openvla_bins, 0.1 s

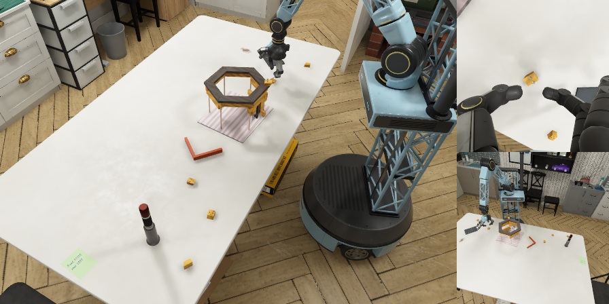R 236 -421 1874, -2 65 76, -26 -74 62, 35, tips 0 -31 158, 30 125 157, 0 28 161, -30 125 157. Base. Camera 1154, 0 -68 -73

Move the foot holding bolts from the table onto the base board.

128 130 130 128 145 147 60 128 128 128 128 128 128 128 128 128 128 128 128 128 128 128
